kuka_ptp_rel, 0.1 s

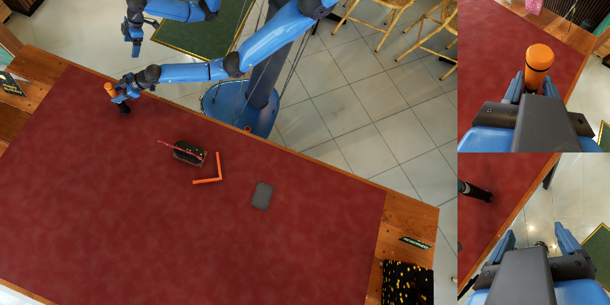R joints 13 4 117 1 -100 -1, 506 -312 178, 36 -8 -93, -20 -98 0, 84. L joints -33 29 59 -5 -31 6, 686 -164 150, 73 -42 -53, -50 -87 0, 43. Torso joints 707. Base. Camera 715 544 1154, -24 -20 -95, -78 62 7

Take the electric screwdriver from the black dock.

L: PTP_REL {A1 0.00, A2 0.03, A3 -0.07, A4 -0.01, A5 0.03, A6 0.01}
L: GRIP(3.1)
